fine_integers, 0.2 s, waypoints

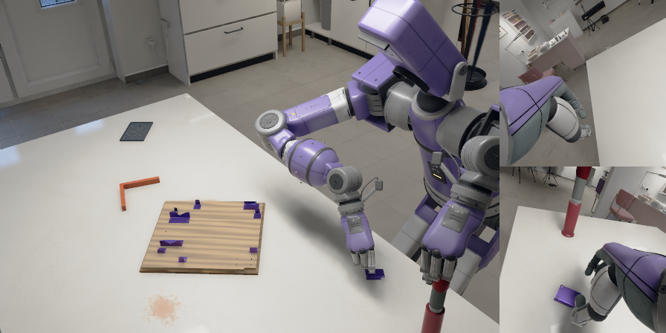R 328 56 49, -20 15 -97, 59 81 0, 24, tips 17 20 106, 17 74 107, 7 44 74, -10 40 66. L 471 331 319, 0 0 -100, -97 -25 0, 5, tips 15 -32 124, 15 -62 125, 7 -44 74, -10 -41 66. Base. Camera 1066 720 983, -43 -72 -55, -84 55 -6
32777,5584,4887,-9050,-27573,-1182,2431,1654,1975,10625,1674,7437,10721,657,4375,7441,-1021,4017,6590,47072,33081,31884,24873,-19180,-4,542,1497,-3229,12418,1540,-6163,12515,669,-4379,7402,-982,-4050,6616,0,0,0

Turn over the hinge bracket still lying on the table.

32752,5606,4781,-9050,-27573,-1177,2452,1646,1955,10631,1674,7451,10726,658,4376,7451,-1020,4017,6582,47077,33058,31909,24874,-19180,-4,537,1524,-3156,12413,1537,-6160,12512,668,-4370,7400,-979,-4065,6570,-11,-21,0
